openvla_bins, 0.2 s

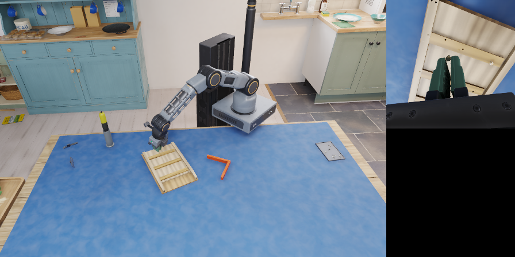R -191 102 1501, -19 68 71, 56 -52 64, 6. Base. Camera 1085, -3 -79 -61

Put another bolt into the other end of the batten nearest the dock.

126 134 134 128 128 128 1 128 128 128
